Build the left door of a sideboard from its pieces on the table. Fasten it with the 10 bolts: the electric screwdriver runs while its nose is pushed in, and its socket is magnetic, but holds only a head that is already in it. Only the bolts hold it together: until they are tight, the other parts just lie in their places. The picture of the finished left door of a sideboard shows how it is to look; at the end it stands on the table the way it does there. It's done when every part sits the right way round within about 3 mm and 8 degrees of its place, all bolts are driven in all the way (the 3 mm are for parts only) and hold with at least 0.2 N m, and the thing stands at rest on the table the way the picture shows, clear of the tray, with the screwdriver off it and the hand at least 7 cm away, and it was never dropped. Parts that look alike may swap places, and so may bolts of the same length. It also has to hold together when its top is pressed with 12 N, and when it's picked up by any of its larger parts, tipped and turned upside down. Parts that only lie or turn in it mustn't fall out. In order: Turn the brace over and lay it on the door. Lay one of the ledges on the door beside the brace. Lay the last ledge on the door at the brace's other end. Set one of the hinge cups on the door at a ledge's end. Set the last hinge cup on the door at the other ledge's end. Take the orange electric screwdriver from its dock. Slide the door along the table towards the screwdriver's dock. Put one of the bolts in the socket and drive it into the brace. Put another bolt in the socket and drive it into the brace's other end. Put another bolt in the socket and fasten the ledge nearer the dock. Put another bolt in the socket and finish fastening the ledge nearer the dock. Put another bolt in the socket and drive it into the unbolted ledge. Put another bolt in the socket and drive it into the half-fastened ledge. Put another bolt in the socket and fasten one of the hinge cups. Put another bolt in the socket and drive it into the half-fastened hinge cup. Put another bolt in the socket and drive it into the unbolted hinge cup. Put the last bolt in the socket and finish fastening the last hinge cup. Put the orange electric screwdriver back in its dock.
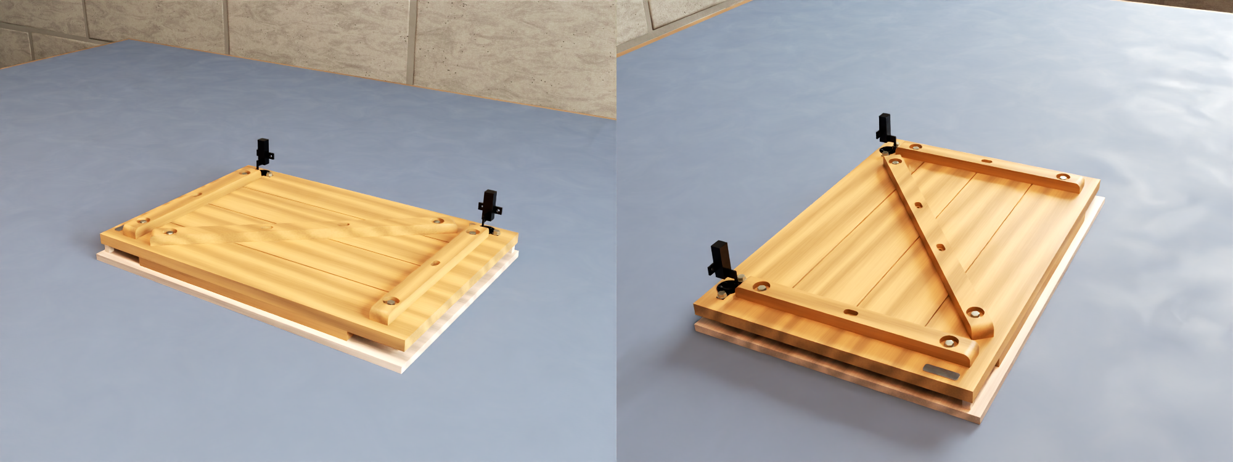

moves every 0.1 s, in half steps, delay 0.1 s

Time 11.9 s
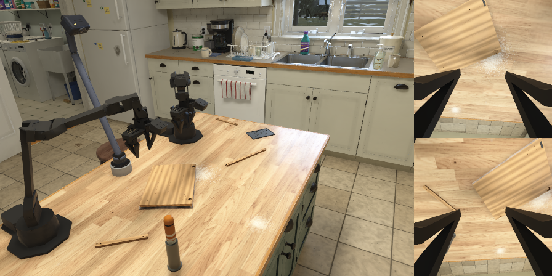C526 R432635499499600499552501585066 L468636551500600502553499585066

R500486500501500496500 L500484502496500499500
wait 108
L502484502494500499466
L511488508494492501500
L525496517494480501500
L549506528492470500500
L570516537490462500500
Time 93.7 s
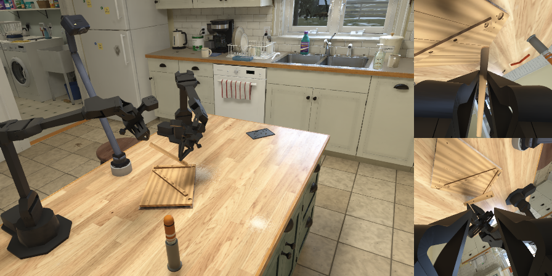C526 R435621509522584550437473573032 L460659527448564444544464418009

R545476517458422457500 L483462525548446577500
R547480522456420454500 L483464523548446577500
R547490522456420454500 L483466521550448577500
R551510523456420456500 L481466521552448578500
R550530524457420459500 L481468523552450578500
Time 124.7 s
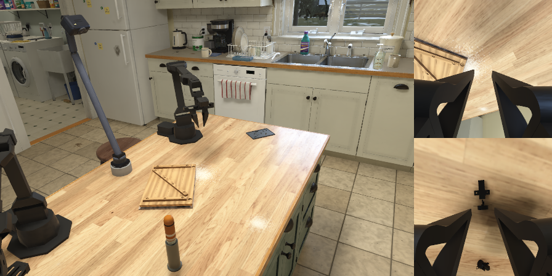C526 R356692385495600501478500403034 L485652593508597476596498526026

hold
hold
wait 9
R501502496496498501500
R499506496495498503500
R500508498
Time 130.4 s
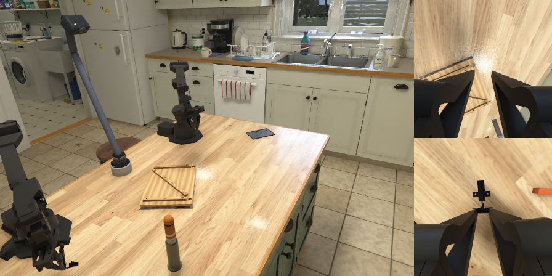C526 R383681417510599510534506406016 L476650577522596481580471448025

R584480609508454481500 L468482436514564472500
R587474605506454479500 L468482436514564470500
R595460595503454474500 L468482438514564470500
R602460592503454474500 L470482439516564471500
R606468591505452475500 L471482441516564471500
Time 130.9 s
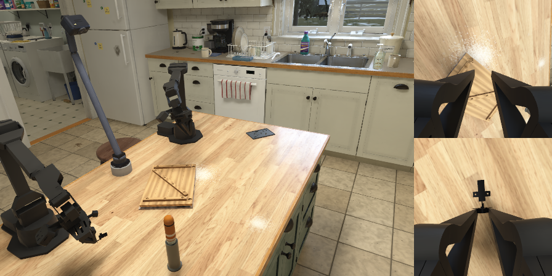C526 R400677438517596520564504423016 L469650565532593481540468414025

R605480597508452479500 L474484440516562471500
R602486600510452480500 L474484438518562471500
R600482598511452478500 L474484438518562471500
R599478596509452475500 L474482440518560471500
R597476595511452476500 L472482439519560469500
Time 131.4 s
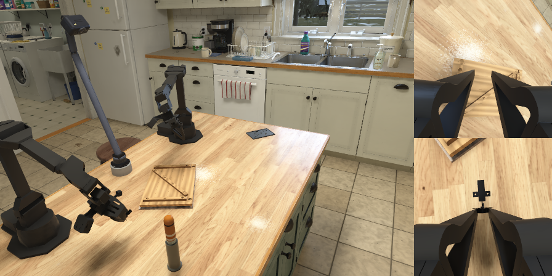C526 R418675459520592533587499451016 L464649554541589479491480402025

R597474597513452478500 L470484439519560469500
R596472601512452480500 L470484439521560468500
R595472607512452480500 L472482437521558468500
R594470611513450478500 L476480438521556468500
R591468612515450477500 L480484439521556468500
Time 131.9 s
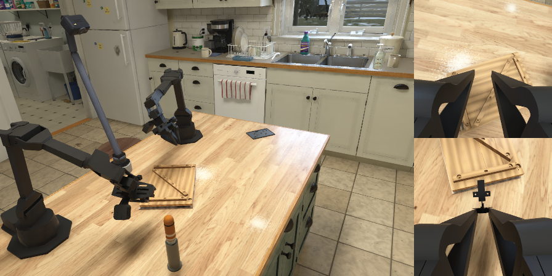C526 R436672479517586547598489483016 L459649542550583474448505415025

R594466611515450477500 L486488440519556467500
R597464607517452477500 L490494441519554467500
R598466608517452479500 L492496441517550469500
R598470608517452477500 L495498444516546471500
R591472604517452479500 L500496451511540474500
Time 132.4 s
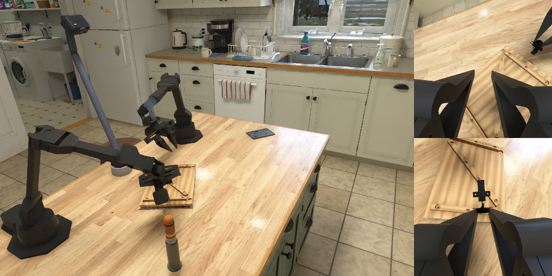C526 R453669498511580560597478513016 L457651532556577469426530440025

R582472598517452479500 L509492457506532479500
R565472581516456481500 L515496468506524483500
R551474561514462480500 L516506481507520485500
R535476540511470484500 L518510491506514489500
R522476523511478486500 L515510495506510491500
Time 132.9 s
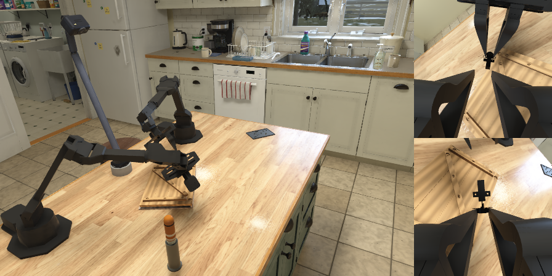C526 R467668516499572569584464540016 L458654526560572464420546461025

R512478513508486491500 L511504496503508495500
R507478507506492493500 L507498497501504496500
hold
hold
hold
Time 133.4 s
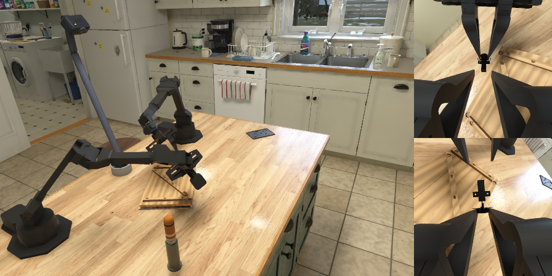C526 R468667517496571571581461544016 L459656526560571464420549464025

hold
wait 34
L504482499494500501500
L508472500489500504500
L511472498486498507500
L515470497486498509500
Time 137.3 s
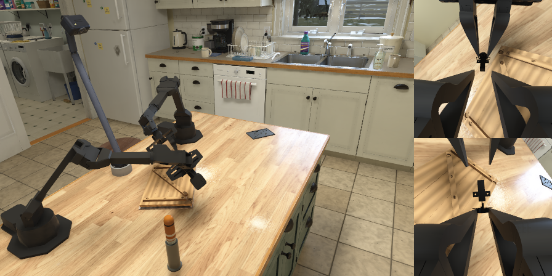C526 R468667517496571571581461544016 L460657526559572463420548464025

L515468495486498509500
L518470493
L516486493491500504500
L516506493496500501500
L512512492498500502500
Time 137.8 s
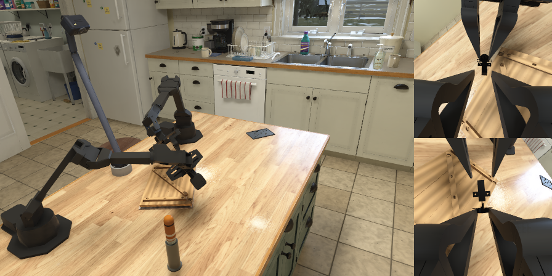C526 R468667517496571571581461544016 L462659525557573462419544462025

L510512492500500500500
L508510491
L507502493
L506494493
hold
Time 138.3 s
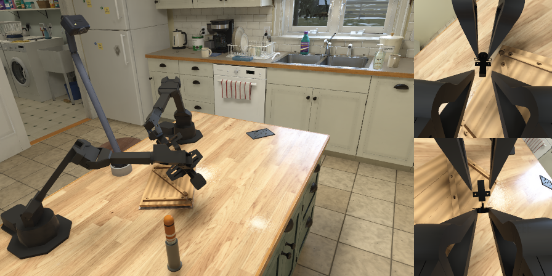C526 R468667517496571571581461544016 L464663524557573463419544462025

hold
L501488494496500501475
hold
hold
hold
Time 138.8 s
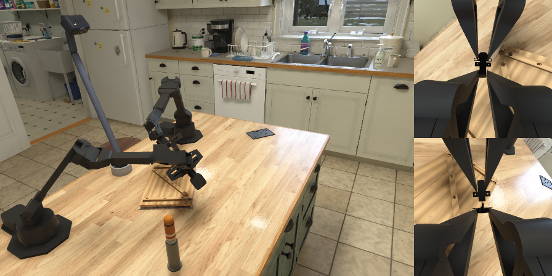C526 R468667517496571571581461544016 L464663524557573463419544462008

R504480503
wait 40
L501486496
hold
hold
hold
hold
hold
hold
hold
hold
hold
R504480503503500495518
L501488496
R504482503 L502490498498500500500
hold
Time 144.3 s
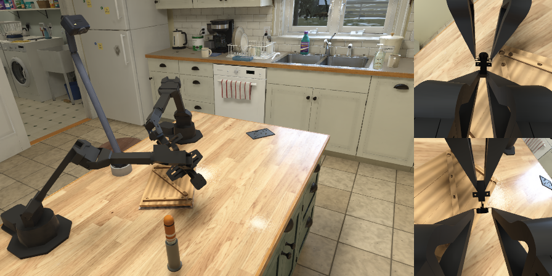C526 R468667517496570571581460544033 L464663524557573463419544462008

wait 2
R504482501
R502464490501500494500
R501438476500502490500 L502490498
R491422455500510492500 L502488500499494504500
R476414438497522493491 L501482504502486513500
R448424424494532499500 L503480515506476522500
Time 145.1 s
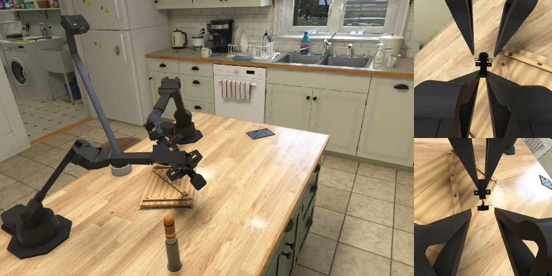C526 R467665513497571571582461543034 L464664524557574465419543461008

R421448419494540501500 L506480530512466531500
R398468418494538501500 L510488549516454540500
R390478416494534499500 L512492562519442549500
R389486414494532499500 L512486570516434554500
R394492411496532501500 L512474574513434556500
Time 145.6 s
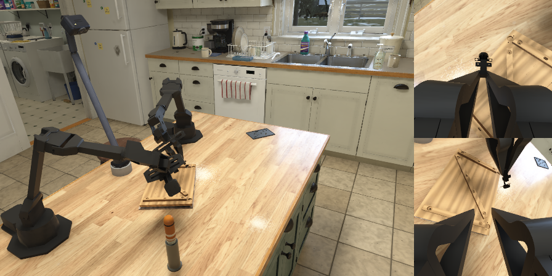C526 R450661497510574566591467523025 L465664533543590489424529442008

R392496411495534503500 L511474576515436556500
R389498412495534503500 L515474578515438556500
R387498416495532503500 L519476579515438558500
R386500420497532504500 L521486580517438558500
R388502418497534504500 L521492580517438558500
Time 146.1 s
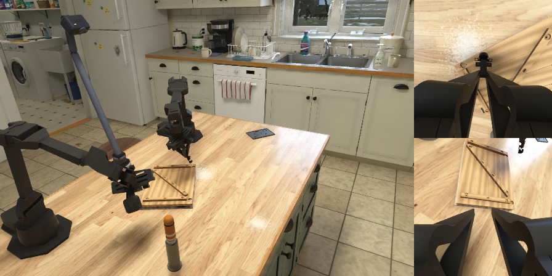C526 R427663479521577560596473502025 L468667549504599516449515415008

R392506417495536503500 L517496579515440558500
R394510419497534505500 L511500566511444555500
R391514425500530508500 L509506545504448550500
R386514428502530511500 L507524524502456541500
R384510429504530511500 L504542511504466531500
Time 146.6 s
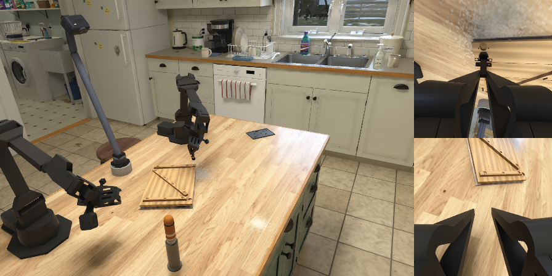C526 R405667462529579554596479479025 L471672563459589521481514403008

R384508427502532509500 L502544502504478521500
R382510427503532507500 L498538500503490513500
R383510425503532507500 L496520499
R382508427503532507500
R381512433507532507500
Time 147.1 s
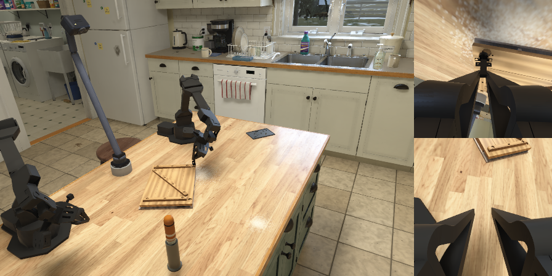C526 R382670446536580548590485458025 L472680564447583517491515402008

R379518441513532509500
R381520435511532506500
R383516423509530506500
R385512411503530505500
R385510405503530505500
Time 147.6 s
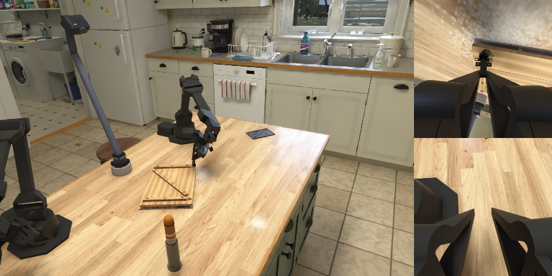C526 R358674432543579545578493438025 L472680564447583517491515402008

R384512407504530503500
R383514411505530503500
R385516413506530501500
R385518413506530501500
R385522413506532501500
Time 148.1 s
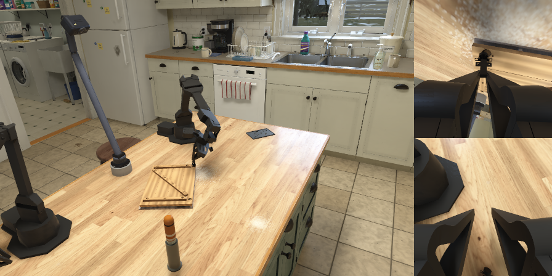C526 R335677414550578538563497423025 L472680564447583517491515402008

R385526413506532501500
R392526419506532499500
R405526426506530499500
R428524442507528497500
R453524460505524495500
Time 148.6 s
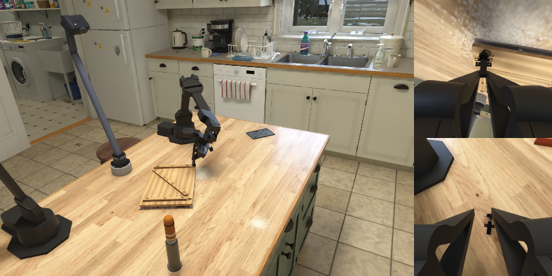C526 R314684399558575531545502411025 L472680564447583517491515402008

R475522474503520496500
R489522483500516500500
R495516487
hold
hold
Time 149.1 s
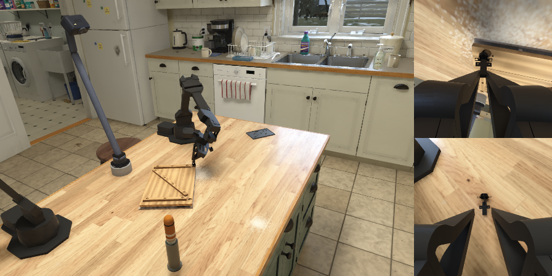C526 R310689395562574526534504406025 L472680564447583517491515402008

hold
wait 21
R500498498498502500500 L499494494
R500502498 L498492491496502501500
R502508498498504500500 L498494489
R506514501 L497496487
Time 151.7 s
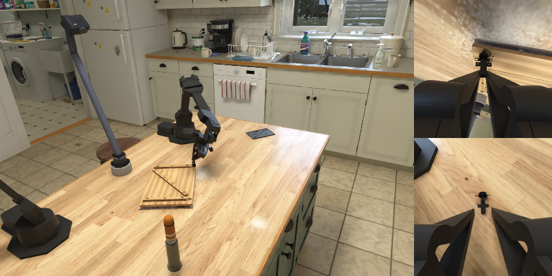C526 R310689395563574525534504406025 L472681564446583518491515402008

R509518504 L496498489
R511518504498502500500 L495502493
R511518504 L497502495498500502500
R510518502 L496504497
R510518500 L497502493498500502500
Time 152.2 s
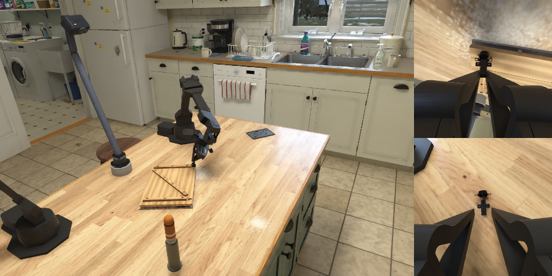C526 R312693396563574524532504405025 L471682564446583517491515402008

R508514500 L498498487496500499500
R508510500 L499494485
R506506499498500500475
R507504497 L502484490488500498500
L504476493478500496500
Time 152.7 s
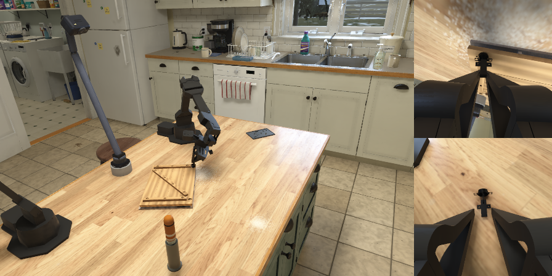C526 R313696396563574524532503405018 L471683563446582518491515402008

L505474497473500494500
L505474497469500494500
L504476499469498494500
L504478501469498494500
L504480501471498494500
